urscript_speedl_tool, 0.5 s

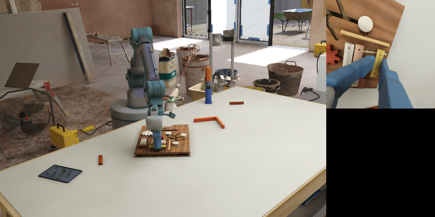R -58 668 1390, -1 97 -22, -5 -22 -97, 16. Base. Camera 713, -2 34 94, 100 5 0

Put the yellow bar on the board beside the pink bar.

speedl(in_tool([0.003, -0.002, 0.012, 0.09, 0.00, 0.00]), a=5)
rq_move(168)
set_base([0.000, 0.000, 0.000])
